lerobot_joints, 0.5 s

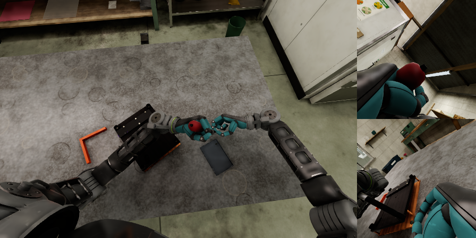R joints 51 33 -74 68 135 -74 -16, 435 -52 111, -86 42 -30, 48 86 -18, 0, tips 18 41 106, 19 53 108, 7 45 63, -10 43 56. L joints -4 12 -22 109 125 -61 -21, 336 -29 290, -54 -82 19, -77 39 -51, 0, tips 35 -64 103, 20 -38 68, 5 -37 67, -9 -34 61. Torso joints 359. Base. Camera 211 22 737, 33 14 -93, 40 -92 0
{"right_j1.pos": 50.8, "right_j2.pos": 32.6, "right_j3.pos": -74.1, "right_j4.pos": 68.3, "right_j5.pos": 135.2, "right_j6.pos": -73.9, "right_j7.pos": -15.9, "right_grip.pos": 0, "right_thumb_x.pos": 18.2, "right_thumb_y.pos": 40.7, "right_thumb_z.pos": 105.7, "right_index_x.pos": 19.4, "right_index_y.pos": 53.0, "right_index_z.pos": 107.6, "right_middle_x.pos": 6.6, "right_middle_y.pos": 45.4, "right_middle_z.pos": 62.7, "right_ring_x.pos": -10.3, "right_ring_y.pos": 43.0, "right_ring_z.pos": 56.0, "left_j1.pos": -4.1, "left_j2.pos": 12.2, "left_j3.pos": -21.6, "left_j4.pos": 109.4, "left_j5.pos": 125.2, "left_j6.pos": -61.4, "left_j7.pos": -21.3, "left_grip.pos": 0, "left_thumb_x.pos": 35.3, "left_thumb_y.pos": -64.4, "left_thumb_z.pos": 102.7, "left_index_x.pos": 20.2, "left_index_y.pos": -38.2, "left_index_z.pos": 67.6, "left_middle_x.pos": 5.2, "left_middle_y.pos": -37.1, "left_middle_z.pos": 67.2, "left_ring_x.pos": -9.3, "left_ring_y.pos": -34.3, "left_ring_z.pos": 61.3, "t1.pos": 358.7, "forward.pos": 0.0, "left.pos": 0.0, "turn_left.pos": 0.0}

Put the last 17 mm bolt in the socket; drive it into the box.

{"right_j1.pos": 57.0, "right_j2.pos": 21.4, "right_j3.pos": -78.5, "right_j4.pos": 52.6, "right_j5.pos": 132.3, "right_j6.pos": -91.0, "right_j7.pos": -15.1, "right_grip.pos": 0, "right_thumb_x.pos": 19.2, "right_thumb_y.pos": 47.7, "right_thumb_z.pos": 100.8, "right_index_x.pos": 20.0, "right_index_y.pos": 48.8, "right_index_z.pos": 105.5, "right_middle_x.pos": 6.6, "right_middle_y.pos": 45.0, "right_middle_z.pos": 63.1, "right_ring_x.pos": -10.3, "right_ring_y.pos": 42.9, "right_ring_z.pos": 56.5, "left_j1.pos": -4.0, "left_j2.pos": 12.4, "left_j3.pos": -21.7, "left_j4.pos": 109.5, "left_j5.pos": 125.0, "left_j6.pos": -61.4, "left_j7.pos": -21.3, "left_grip.pos": 0, "left_thumb_x.pos": 34.7, "left_thumb_y.pos": -65.7, "left_thumb_z.pos": 102.1, "left_index_x.pos": 21.6, "left_index_y.pos": -46.2, "left_index_z.pos": 56.6, "left_middle_x.pos": 4.7, "left_middle_y.pos": -44.1, "left_middle_z.pos": 58.2, "left_ring_x.pos": -10.3, "left_ring_y.pos": -42.3, "left_ring_z.pos": 54.3, "t1.pos": 358.8, "forward.pos": 0.1, "left.pos": 0.2, "turn_left.pos": 0.0}
